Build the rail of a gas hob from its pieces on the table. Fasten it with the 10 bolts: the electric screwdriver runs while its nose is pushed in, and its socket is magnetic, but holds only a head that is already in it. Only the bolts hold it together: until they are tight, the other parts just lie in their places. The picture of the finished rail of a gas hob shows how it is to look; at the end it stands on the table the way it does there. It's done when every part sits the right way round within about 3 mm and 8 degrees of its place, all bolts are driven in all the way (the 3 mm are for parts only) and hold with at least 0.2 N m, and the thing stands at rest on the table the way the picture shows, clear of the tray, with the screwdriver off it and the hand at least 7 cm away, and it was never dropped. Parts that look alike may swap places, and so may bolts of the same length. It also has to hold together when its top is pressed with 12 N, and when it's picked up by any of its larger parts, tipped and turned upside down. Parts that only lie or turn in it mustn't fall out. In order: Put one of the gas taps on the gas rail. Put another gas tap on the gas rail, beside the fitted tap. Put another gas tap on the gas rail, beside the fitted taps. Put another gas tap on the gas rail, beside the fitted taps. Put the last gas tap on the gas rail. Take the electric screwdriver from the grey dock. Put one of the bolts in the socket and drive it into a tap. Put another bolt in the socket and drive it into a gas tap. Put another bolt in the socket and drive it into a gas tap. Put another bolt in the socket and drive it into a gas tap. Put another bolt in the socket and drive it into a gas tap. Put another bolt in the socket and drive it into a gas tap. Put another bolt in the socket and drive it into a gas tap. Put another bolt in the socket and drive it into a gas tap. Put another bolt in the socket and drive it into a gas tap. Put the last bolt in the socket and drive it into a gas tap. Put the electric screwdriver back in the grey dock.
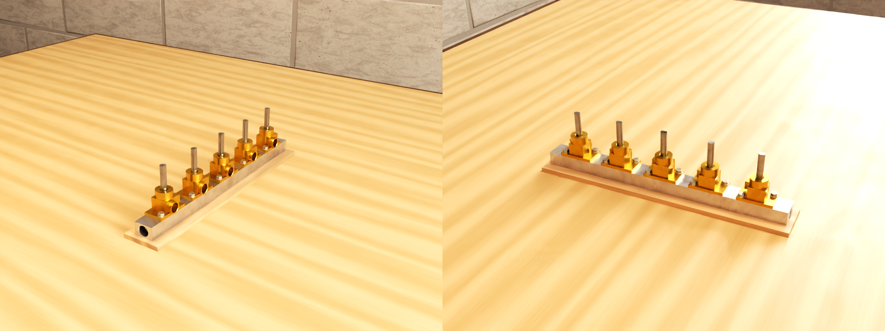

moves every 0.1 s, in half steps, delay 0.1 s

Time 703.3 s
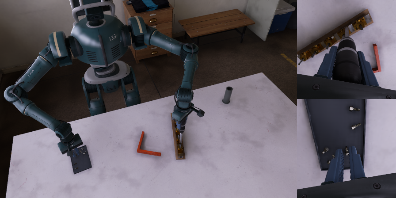C546 R390770419499600499416499446011e329689455 L531731433499600504433502426033e546673505

L500508500e499518502
L500510500
hold
hold
hold
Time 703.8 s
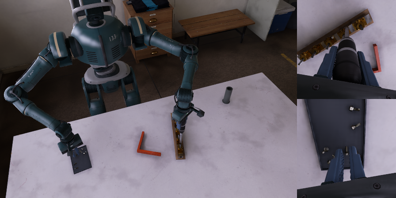C546 R390770419499600499416499446011e329689455 L531731433499600504433502426033e546675505

L500510500
hold
hold
L500510500
hold
